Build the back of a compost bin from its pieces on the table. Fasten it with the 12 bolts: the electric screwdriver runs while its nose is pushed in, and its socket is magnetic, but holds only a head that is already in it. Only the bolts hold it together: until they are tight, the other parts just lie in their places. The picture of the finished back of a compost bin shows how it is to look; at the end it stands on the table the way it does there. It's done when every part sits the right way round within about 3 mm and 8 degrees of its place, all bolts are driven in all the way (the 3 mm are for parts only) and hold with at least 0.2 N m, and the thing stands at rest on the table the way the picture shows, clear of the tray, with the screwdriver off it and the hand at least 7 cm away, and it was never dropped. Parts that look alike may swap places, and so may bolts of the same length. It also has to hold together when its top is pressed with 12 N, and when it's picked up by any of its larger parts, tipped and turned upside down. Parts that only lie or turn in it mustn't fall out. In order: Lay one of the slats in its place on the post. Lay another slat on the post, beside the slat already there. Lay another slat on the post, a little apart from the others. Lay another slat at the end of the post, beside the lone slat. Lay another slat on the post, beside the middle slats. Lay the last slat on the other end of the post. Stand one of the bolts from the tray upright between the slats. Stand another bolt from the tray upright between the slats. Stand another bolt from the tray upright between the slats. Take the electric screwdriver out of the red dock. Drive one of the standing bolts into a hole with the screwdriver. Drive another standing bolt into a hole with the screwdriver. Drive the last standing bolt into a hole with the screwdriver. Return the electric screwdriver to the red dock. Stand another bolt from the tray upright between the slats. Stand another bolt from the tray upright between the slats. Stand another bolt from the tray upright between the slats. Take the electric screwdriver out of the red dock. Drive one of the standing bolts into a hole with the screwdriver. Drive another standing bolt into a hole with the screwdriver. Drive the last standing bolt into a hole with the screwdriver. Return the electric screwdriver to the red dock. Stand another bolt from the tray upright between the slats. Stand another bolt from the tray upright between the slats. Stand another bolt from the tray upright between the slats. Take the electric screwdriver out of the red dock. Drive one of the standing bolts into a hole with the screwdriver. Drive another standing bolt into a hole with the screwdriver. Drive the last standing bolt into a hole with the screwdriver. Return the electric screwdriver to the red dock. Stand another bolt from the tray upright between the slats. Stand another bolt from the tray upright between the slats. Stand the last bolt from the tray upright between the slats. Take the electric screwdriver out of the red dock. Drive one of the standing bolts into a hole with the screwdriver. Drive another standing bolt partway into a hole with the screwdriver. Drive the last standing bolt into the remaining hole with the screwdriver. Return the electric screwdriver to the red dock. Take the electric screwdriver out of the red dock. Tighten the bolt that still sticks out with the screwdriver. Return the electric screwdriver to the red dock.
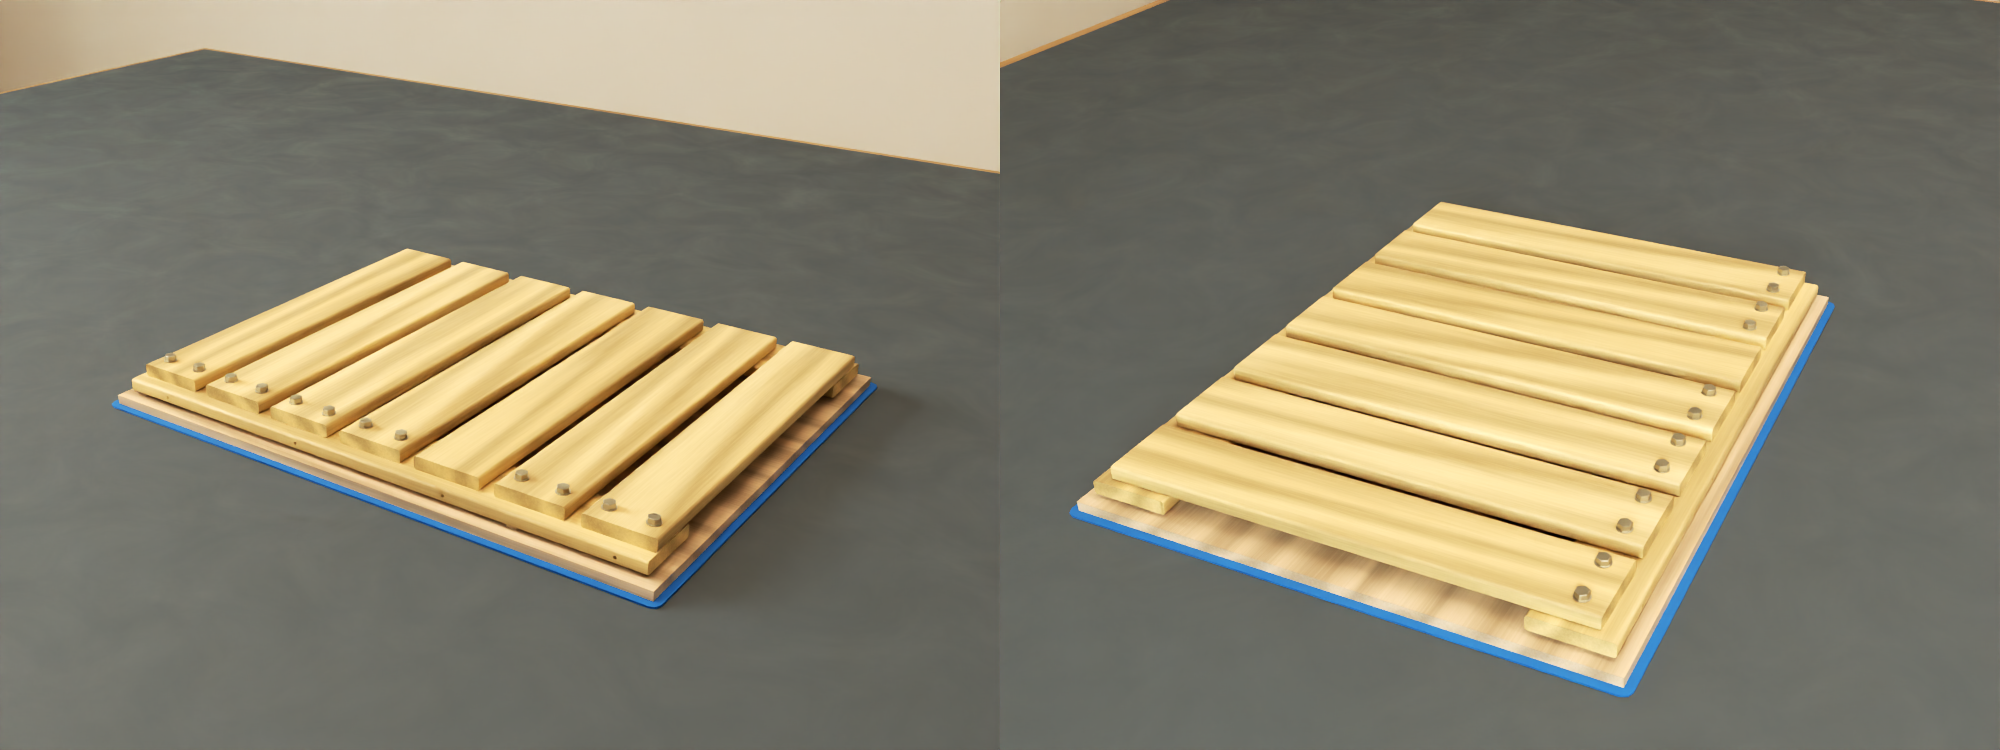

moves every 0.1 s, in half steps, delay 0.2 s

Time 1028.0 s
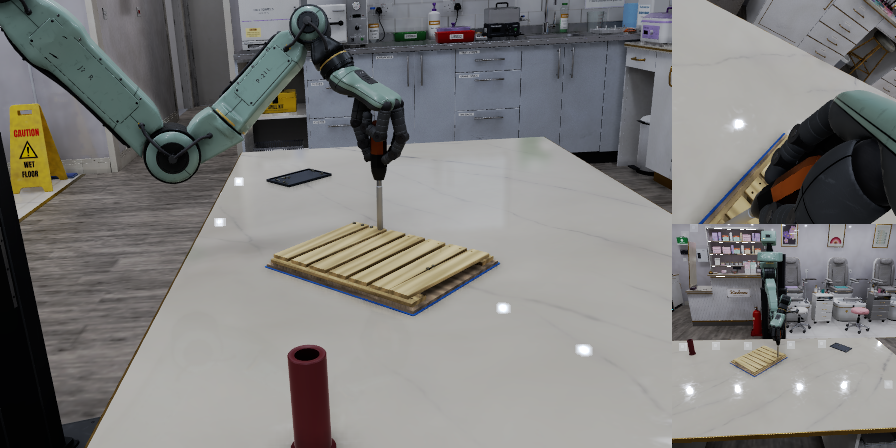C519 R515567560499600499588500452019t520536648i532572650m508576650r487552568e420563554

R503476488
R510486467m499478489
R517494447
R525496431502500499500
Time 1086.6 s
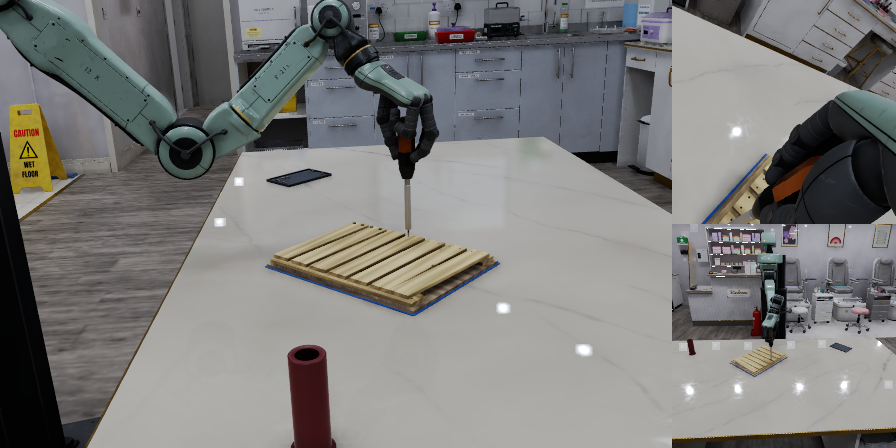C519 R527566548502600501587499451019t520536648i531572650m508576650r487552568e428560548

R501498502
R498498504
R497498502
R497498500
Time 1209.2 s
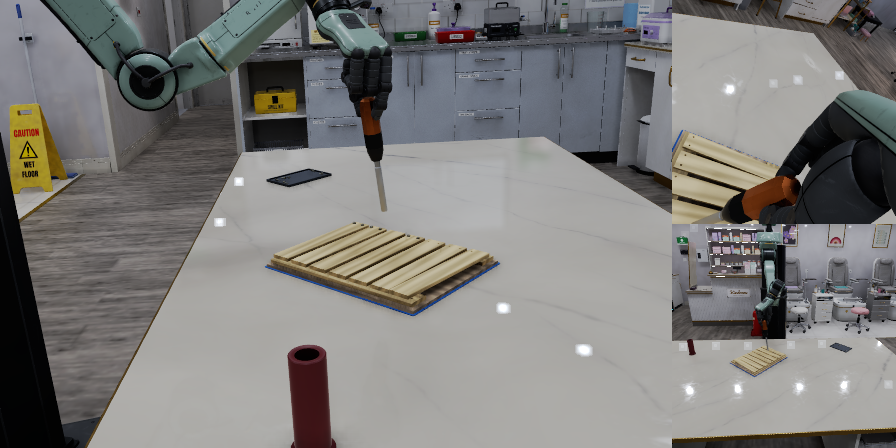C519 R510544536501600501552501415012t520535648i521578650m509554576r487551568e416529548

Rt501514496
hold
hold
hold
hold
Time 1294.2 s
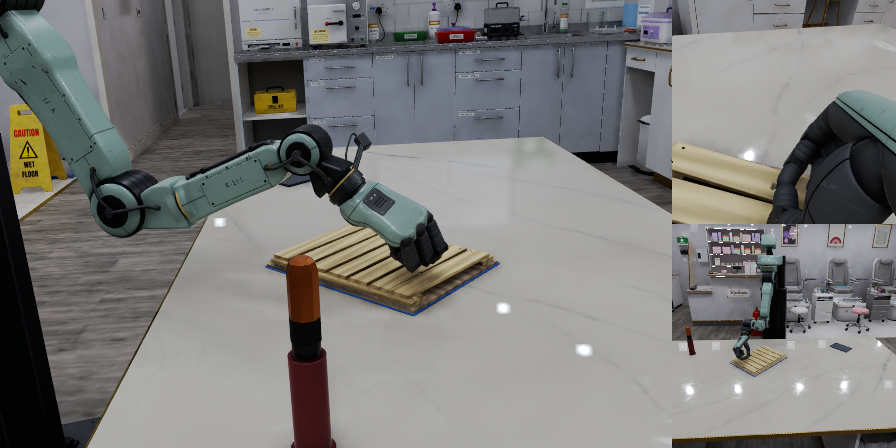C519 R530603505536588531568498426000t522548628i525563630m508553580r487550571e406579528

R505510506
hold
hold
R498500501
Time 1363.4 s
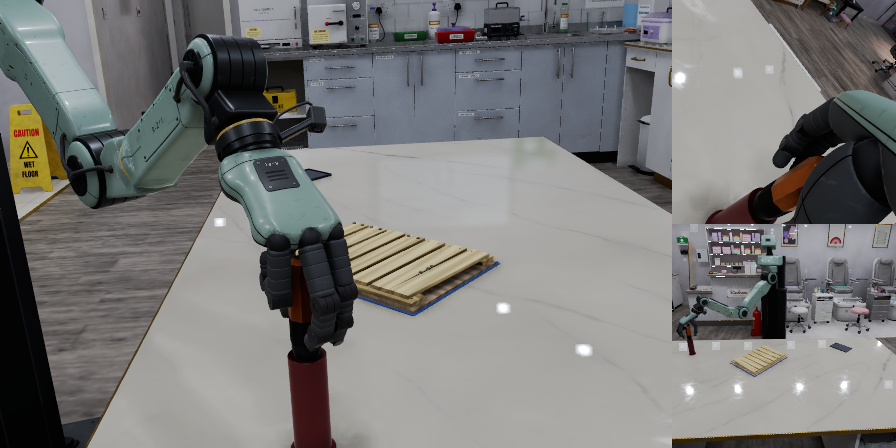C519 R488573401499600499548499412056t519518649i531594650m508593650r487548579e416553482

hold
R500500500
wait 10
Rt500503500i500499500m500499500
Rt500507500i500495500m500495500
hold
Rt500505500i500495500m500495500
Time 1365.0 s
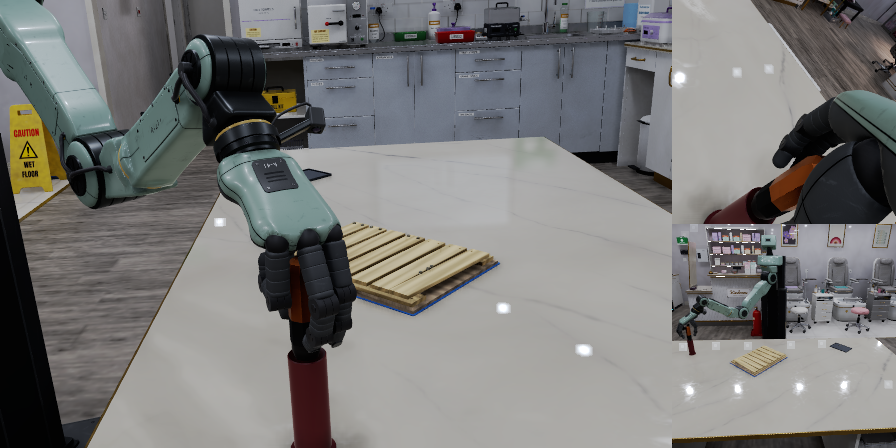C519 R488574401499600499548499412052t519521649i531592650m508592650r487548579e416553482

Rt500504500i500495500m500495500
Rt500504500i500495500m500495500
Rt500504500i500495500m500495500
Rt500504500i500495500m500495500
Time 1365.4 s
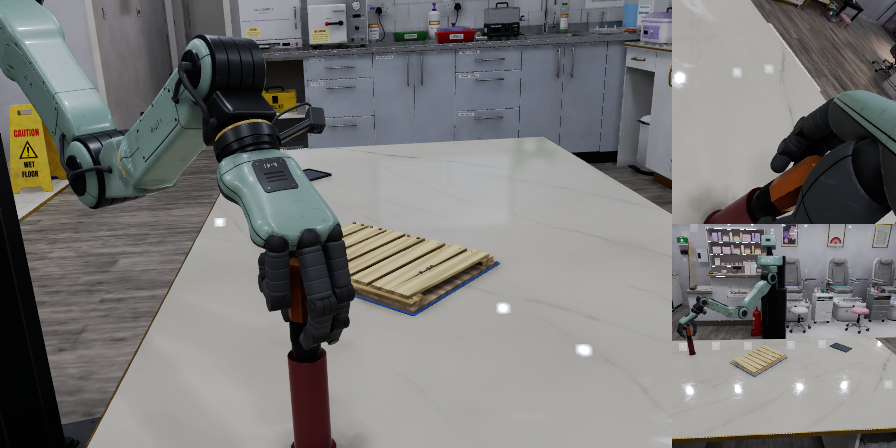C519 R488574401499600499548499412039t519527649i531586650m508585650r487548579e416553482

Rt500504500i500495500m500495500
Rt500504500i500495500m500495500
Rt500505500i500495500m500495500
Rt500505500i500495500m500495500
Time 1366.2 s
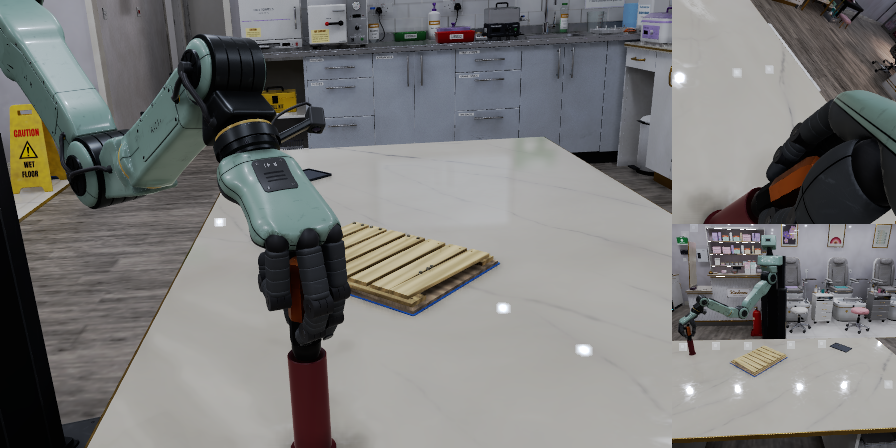C519 R488573401499600498548499412025t519532649i531575651m508577650r487548579e416553482

Rt505543482i497482492m499480491r500500496
Ri497481492
Rt504539484r500500497
Rm499479491r500500497
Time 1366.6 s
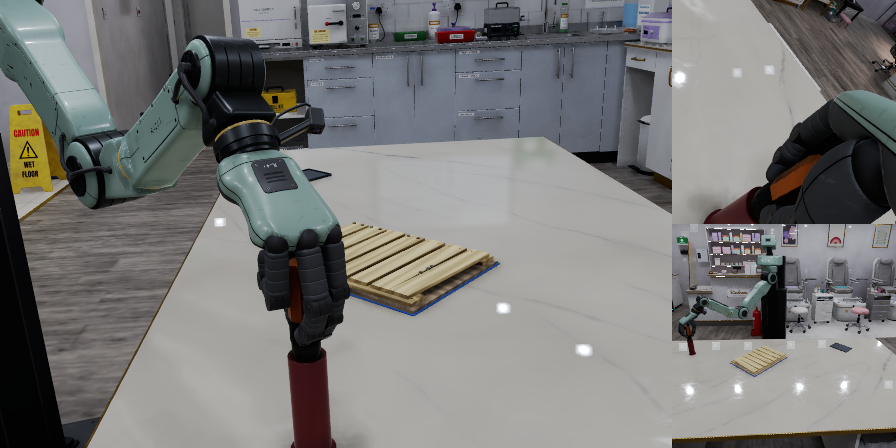C519 R488574401499600499548499412020t520536648i531574650m508576650r487549576e416553482

Rr500500497
Rt504539483r500501497
Rr500501497
Rr500501497
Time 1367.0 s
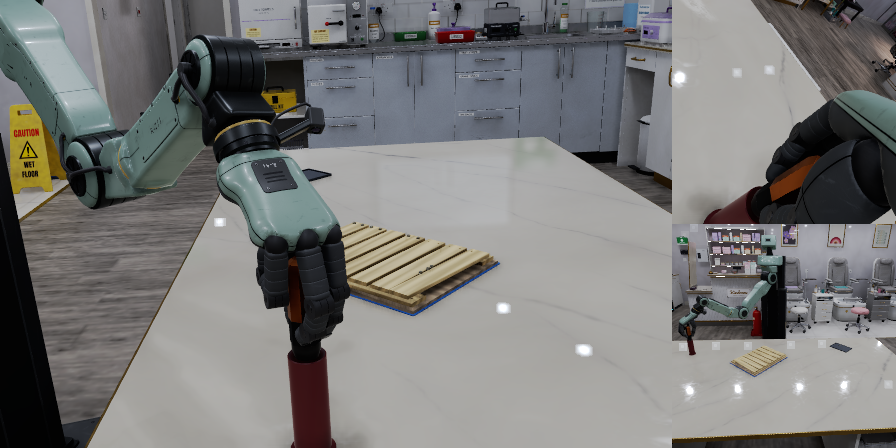C519 R488574401499600499548499412020t520536648i531574649m509576650r487549572e416553482

Rr500501497
hold
Rr500501498
Rr499502499
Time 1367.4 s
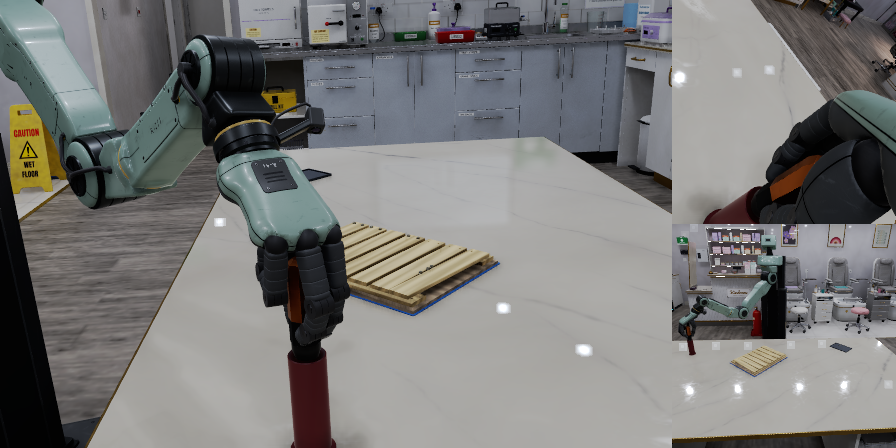C519 R488574401499600499548499412020t520536648i531574649m509576650r487550568e416553482

Rt505539483
hold
Rm497479490
hold
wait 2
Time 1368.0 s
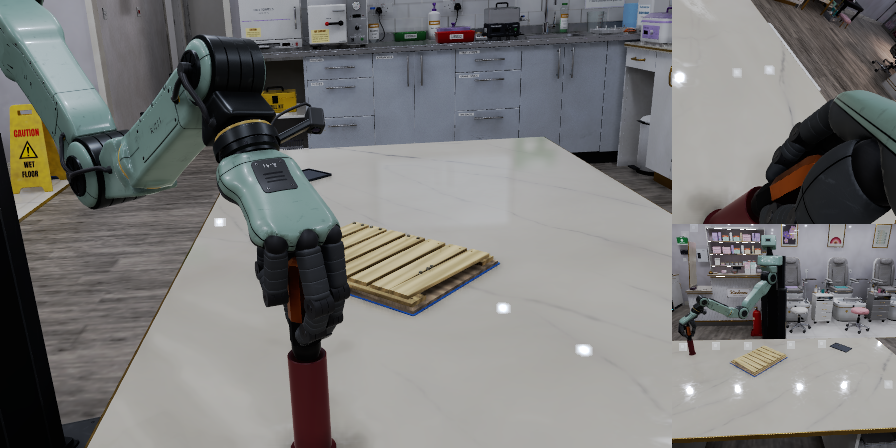C519 R488574401499600499548499412020t520536648i531574650m508576650r486552567e416553482

R500486500
R500466500
R499444498
R497434500t504538484
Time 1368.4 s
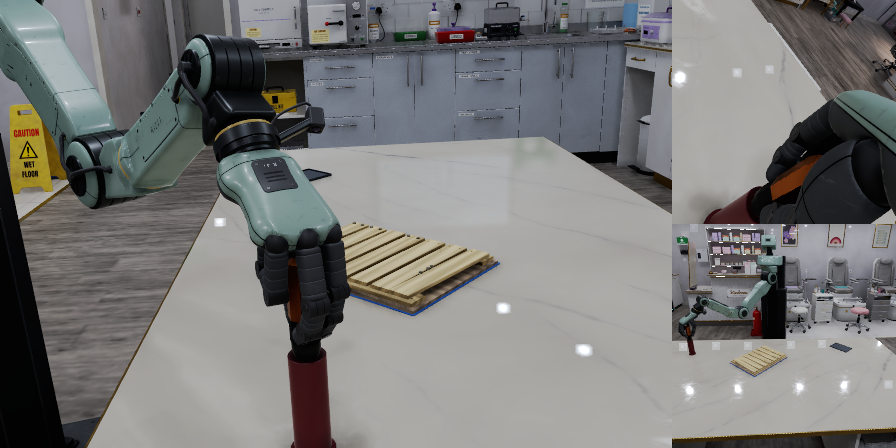C519 R488572401499600499548499412020t520537648i531574650m506576650r486552567e416552481

R498432501
R501430502
R501432502
R501432502
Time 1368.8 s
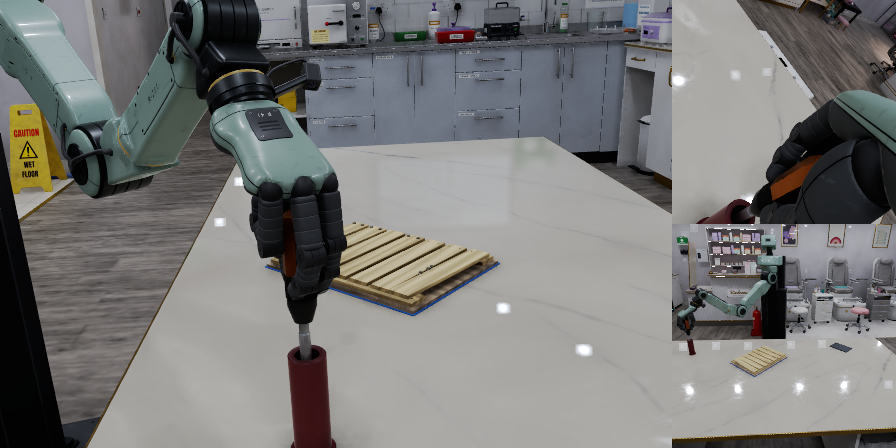C519 R488558401499600498548499412020t520537648i531574650m506576650r486552567e419546478

R500436503500498500500
R500442503
R504458515500494500500
R511476532500488500500
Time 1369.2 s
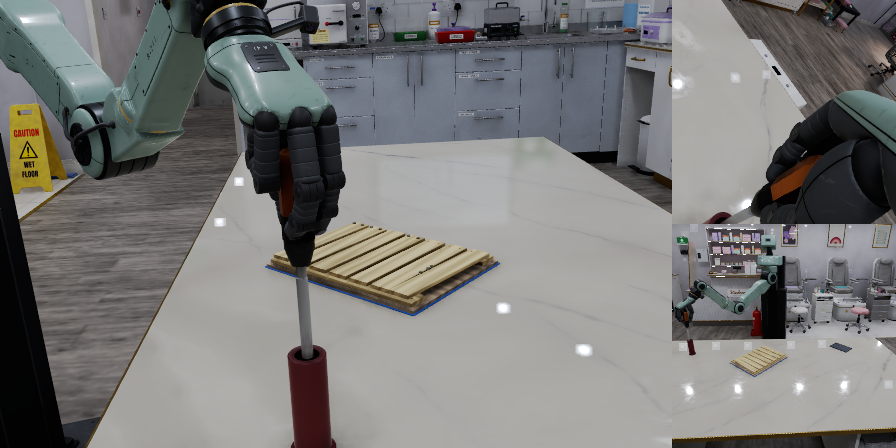C519 R488544401499600498549499413019t520537648i531574649m506576650r486552567e423539475

R521496554500480500500i496481493
R530508573502472499500
R535516586503468500500
R538518589501466502500t504538484i498480492
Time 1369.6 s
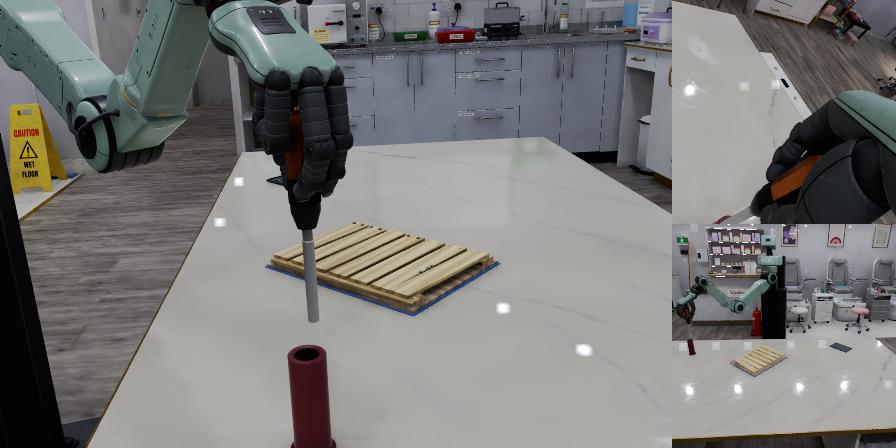C519 R491540410500600498559499419020t519537648i530574650m506576650r486552567e424541478

R539518591502466499500
R538520589502466499500
R538522589503466500500
R539520591503466500500
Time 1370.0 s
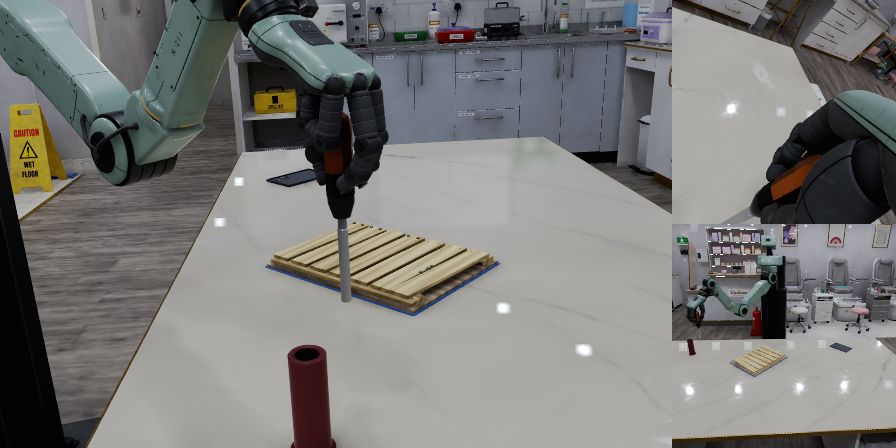C519 R500545430500600499577499437019t519537648i532574649m506576650r486552567e425548486

R539520591503466500500
R539520591503464500500
R540522593502464499500t507537484
R541522590502466499500
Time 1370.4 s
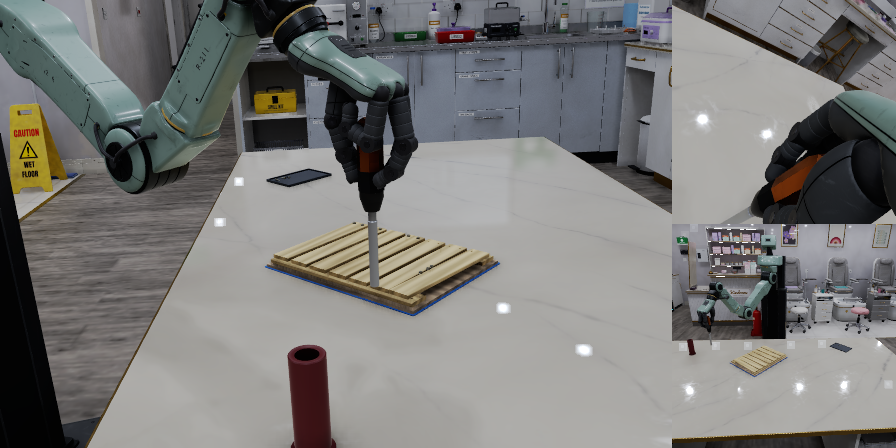C519 R508550450500600499591500460018t517537648i532573649m506576650r486552567e427552494

R539520588503466500500
R537518588503466500500
R535518589502466499500m501479490
R538516589502466499500i495480492
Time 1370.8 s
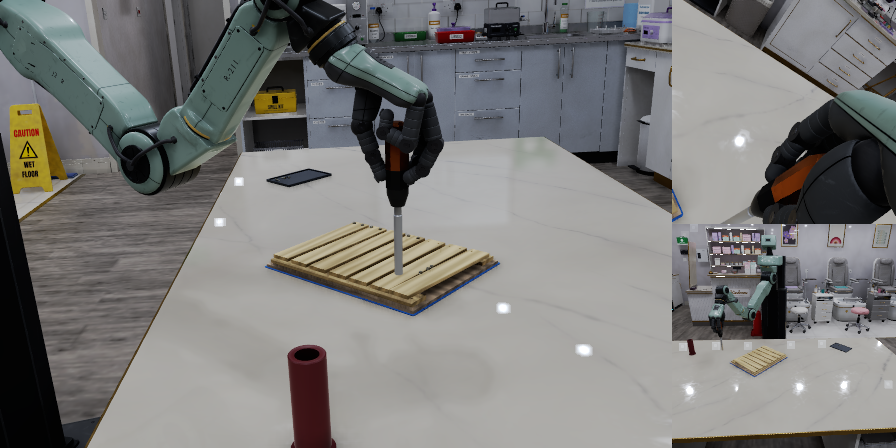C519 R517555470500600500599500486018t518537648i532573649m506576650r486552567e430554501

R539514591502466499500t507537484
R536514591502466499500
R531518580503470500500t508538484
R526520563501476502500
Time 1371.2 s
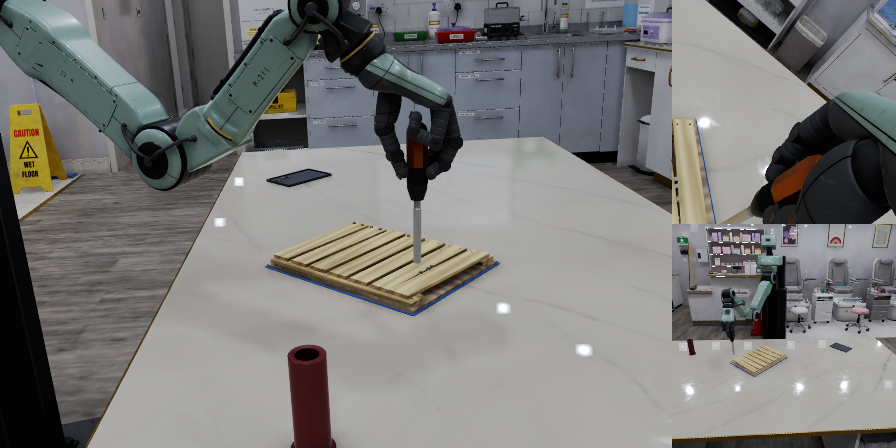C519 R525559490500600500599500512019t517537648i531573649m508576650r486552567e434553509

R515520539502484499500
R505520516
R500514503
hold
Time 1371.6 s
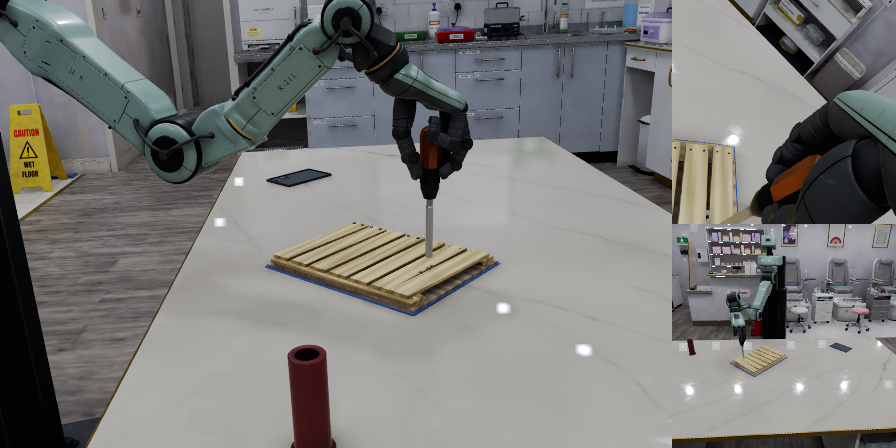C519 R530564502499600501596500528019t519537648i531574649m508576650r486552567e435554512

R500498500500500500500
R498498501
hold
hold
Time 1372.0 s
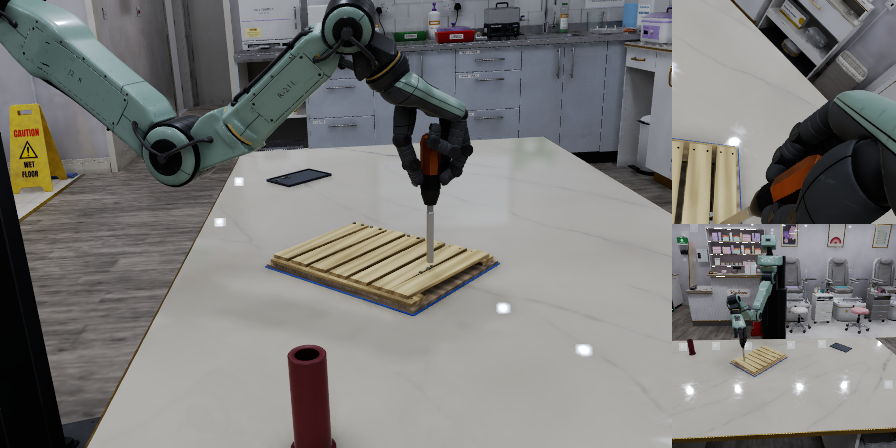C519 R530565502499600501596500528019t519537648i531574649m508576650r486552567e435554512

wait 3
Rt508538484
hold
hold
Rt506538484
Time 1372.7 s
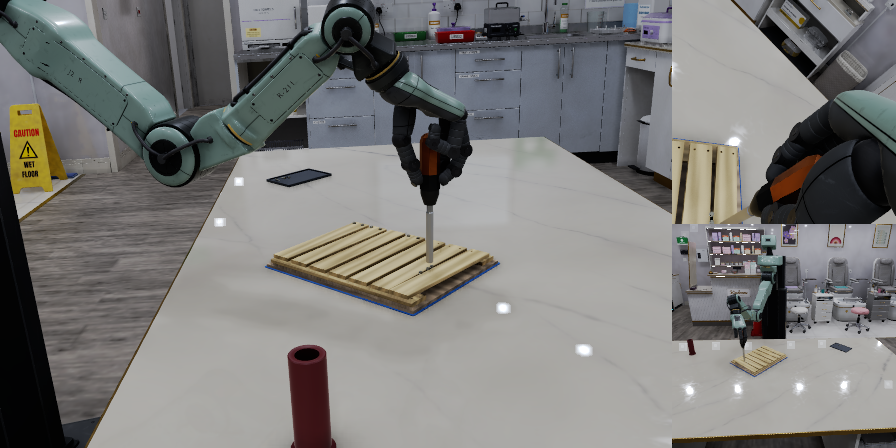C519 R530565502499600501596500528019t520537648i531574649m508576650r486552567e435554512

Rm499481491
hold
Rt504538484
hold
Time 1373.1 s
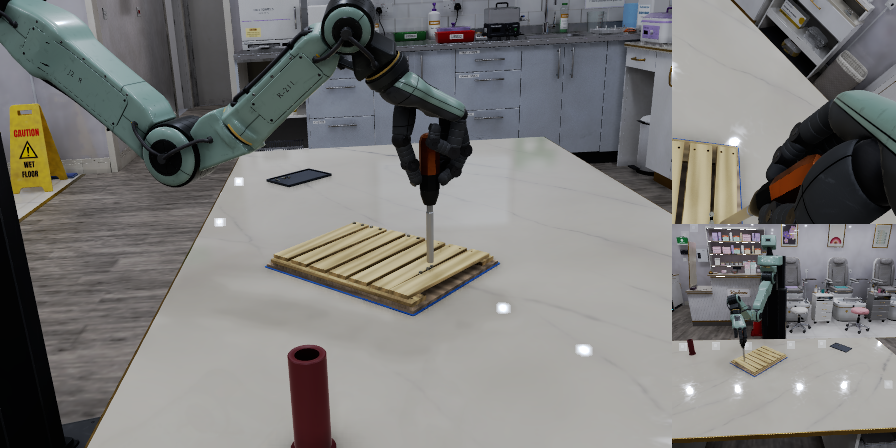C519 R530565502499600501596500528019t521537648i531574650m506575649r486552567e435554512

hold
hold
hold
Rm501480490
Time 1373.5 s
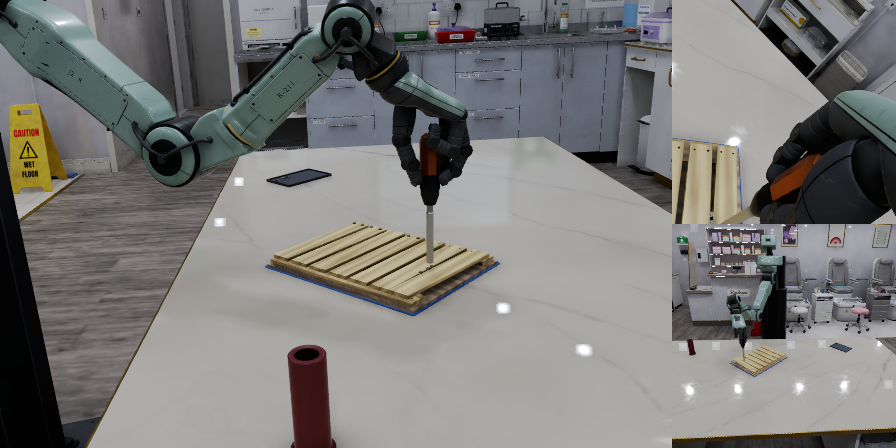C519 R530565502499600501596500528019t520537648i531574650m506575650r486552567e435554512

hold
hold
Rt505538484m500481491
hold
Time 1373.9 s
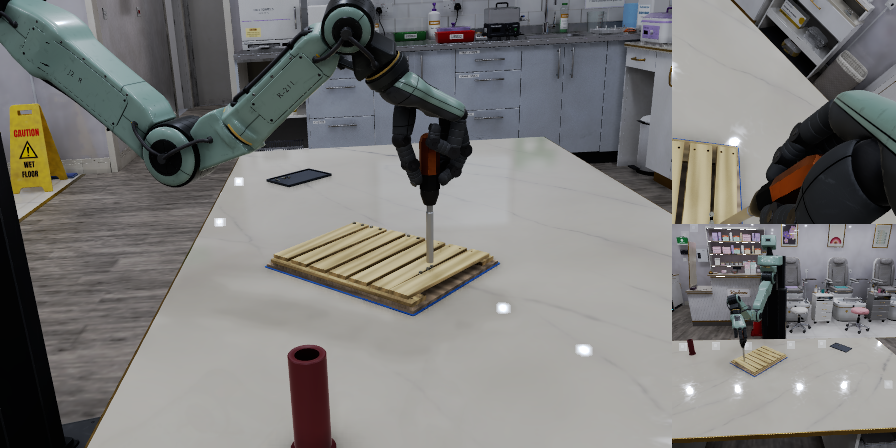C519 R530565502499600501596500528019t520536648i531574650m508575650r486552567e435554512

hold
R500500500
R500506497
R498514494
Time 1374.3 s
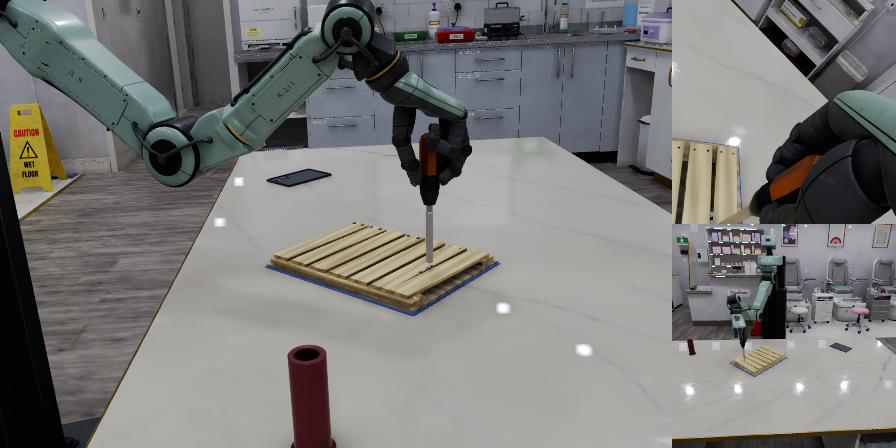C519 R530565502499600501596500528019t520537648i531574650m508576650r486552567e435554512

R498514494
R498510497
R499506498
R500504500
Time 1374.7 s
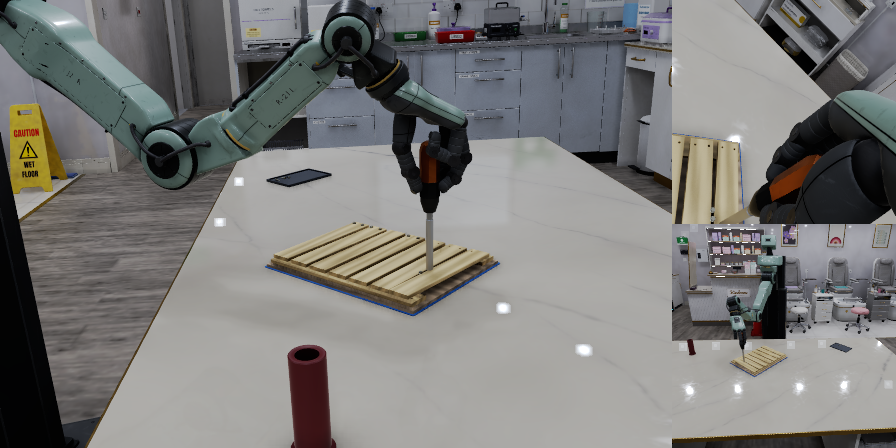C519 R530568501499600501596500528019t520537648i531574650m508576650r486552567e434555512

Rt504538484
hold
hold
R498498501
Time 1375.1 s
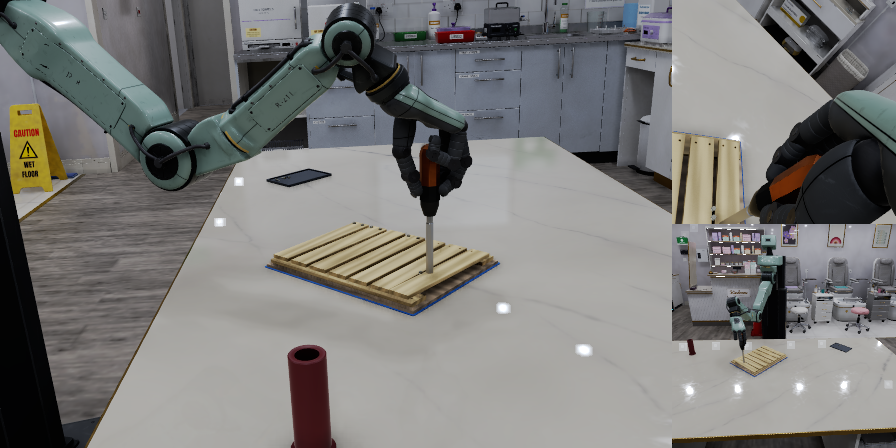C519 R530569501499600501596500528019t520537648i531574650m508576650r486552567e433556512

Rm499480490
hold
Rt506537484
hold
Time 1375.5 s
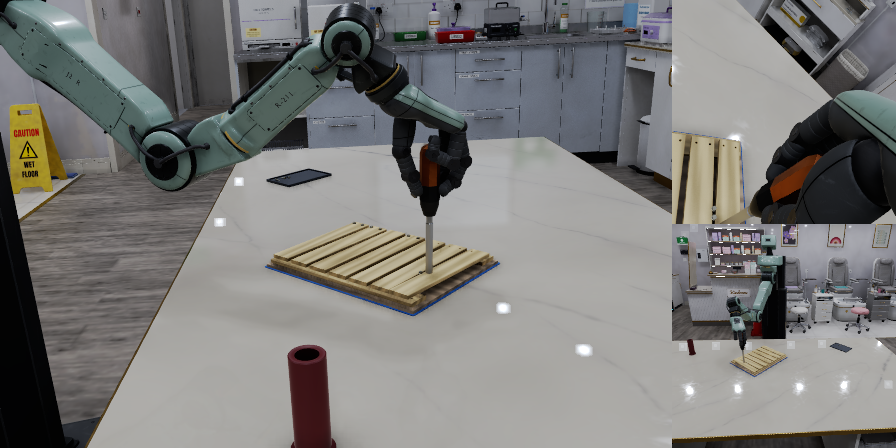C519 R530569501499600501596500528019t518537648i531574649m508576650r486552567e433556512

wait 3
Rt507537484m499479490
hold
hold
Ri496479491
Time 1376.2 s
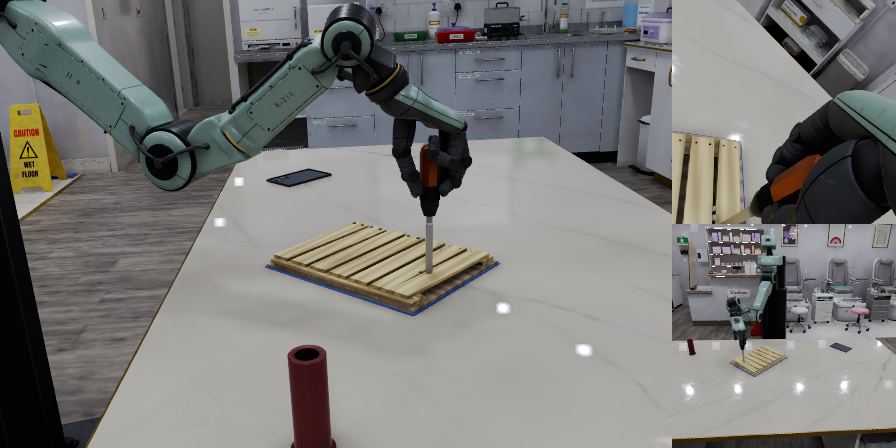C519 R530569501499600501596500528019t519537648i531574650m508576650r486552567e433556512

hold
R500500500
R500502500
hold
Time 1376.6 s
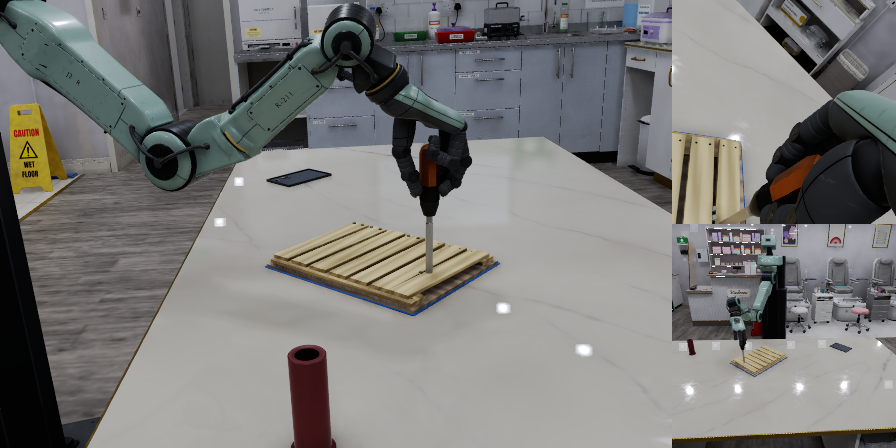C519 R530569501499600501596500528019t520537648i531574649m508576650r486552567e433556512

hold
hold
hold
hold
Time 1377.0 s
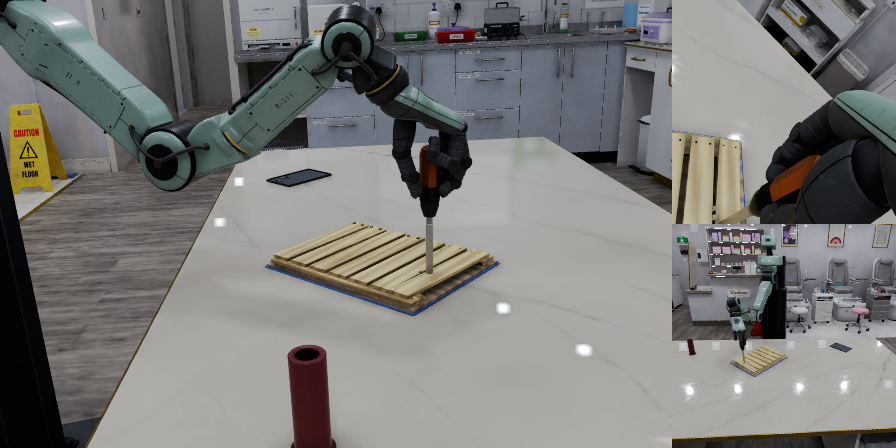C519 R530570501499600501596500528019t520537648i531574649m508576650r486552567e433556512

hold
hold
hold
hold
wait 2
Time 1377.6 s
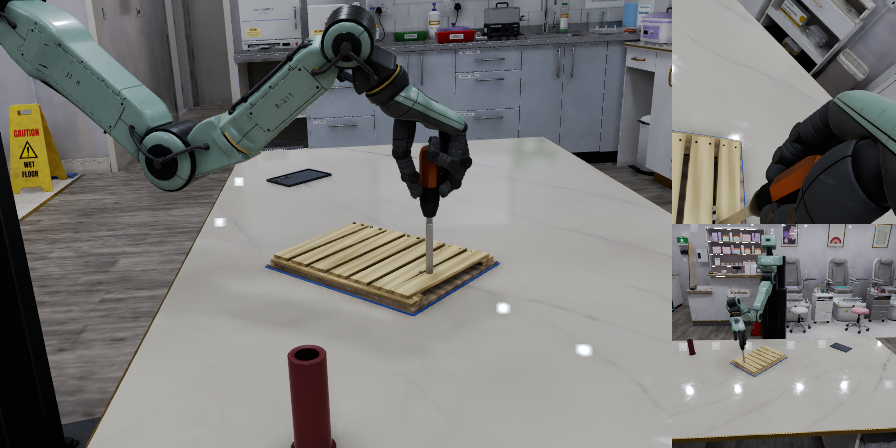C519 R530570501499600501596500528019t520537648i531574649m508576650r486552567e433556512

hold
hold
hold
hold
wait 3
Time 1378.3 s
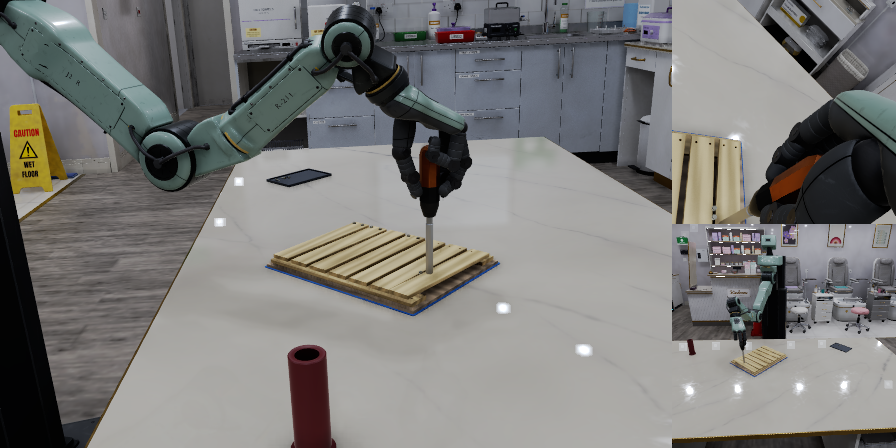C519 R530570501499600501596500528019t520537648i531574649m508576650r486552567e433556512

hold
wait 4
R498498501
R494496505
R490496507
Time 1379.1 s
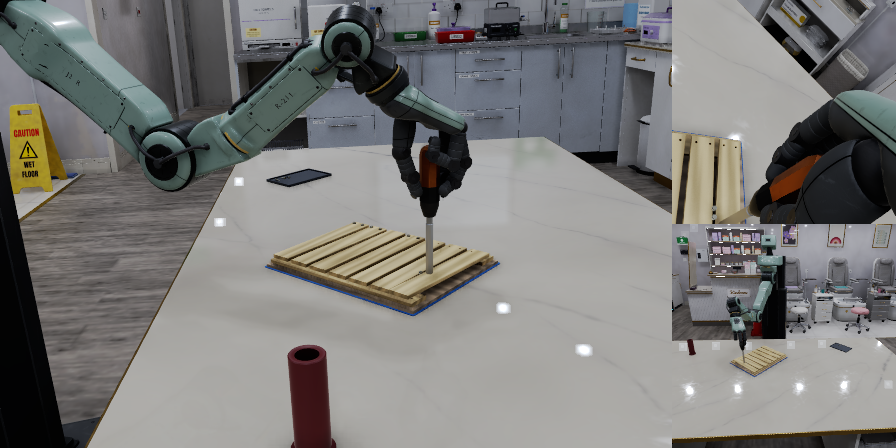C519 R530570501499600501596500528019t520537648i531574649m508576650r486552567e433556512

R490496507
R489496506
R489496498
R490496493
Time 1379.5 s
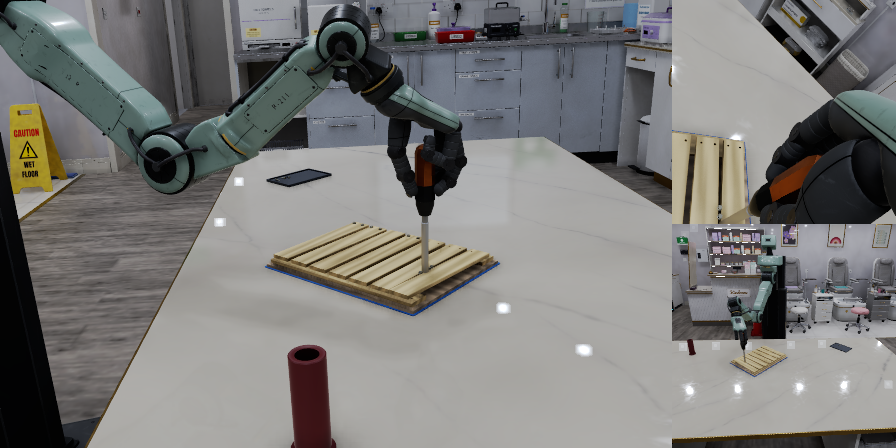C519 R527569503500600501596500528019t520537648i531574649m508576650r486552567e432558513

R491492492
R495488494
R501482494
R502476493
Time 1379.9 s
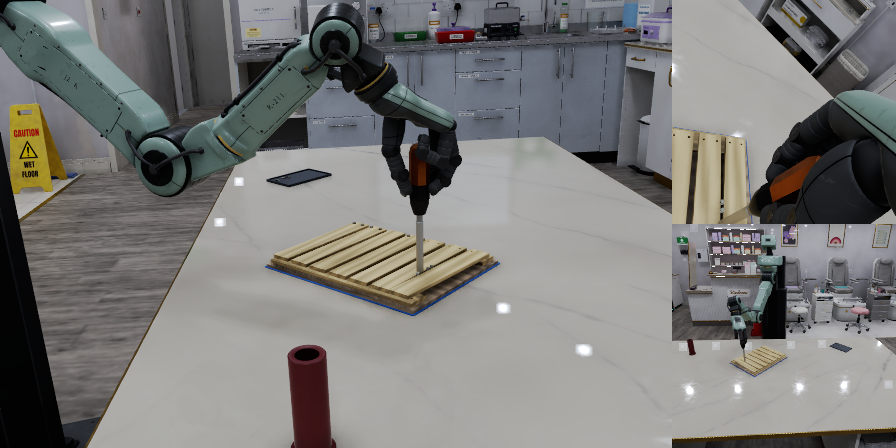C519 R526568501500600501596500528019t520537648i531574649m508576650r486552567e431558512

R502470489
R500470487
R500482493
hold
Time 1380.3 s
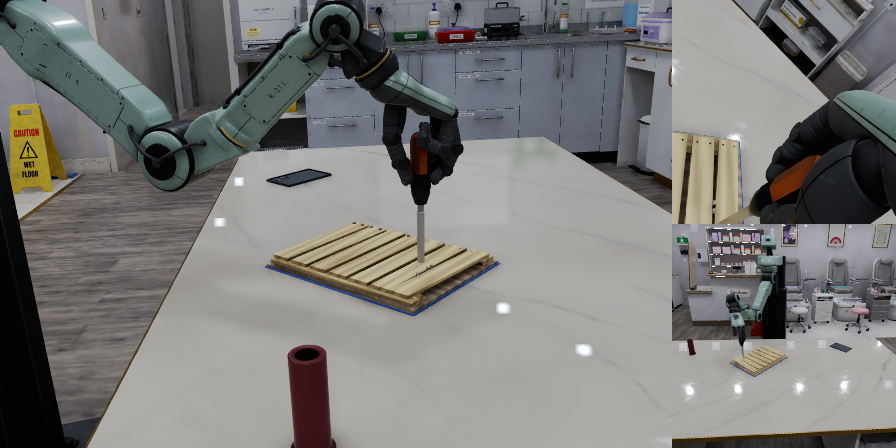C519 R526563499499600501596500528019t520537648i531574649m508576650r486552567e434555510

hold
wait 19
Rt506538485
hold
Ri496478491
